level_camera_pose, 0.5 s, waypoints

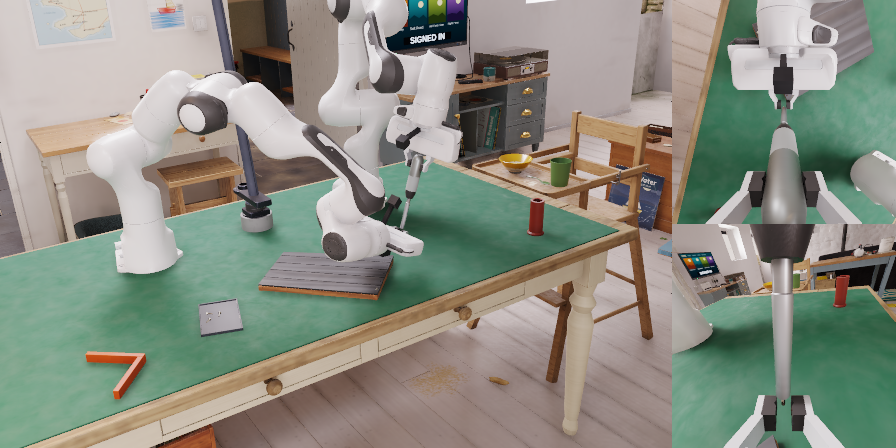R 131 702 1623, 60 23 77, 75 16 -64, 12. L 180 520 1636, -23 97 -3, -75 -16 64, 30. Camera 797, -2 38 92, 100 5 0
R533675656560523577575516436012 L545630659477597497425484564030

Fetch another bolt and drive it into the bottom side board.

R500680635575556536532517407012 L528634637492600499431495572000
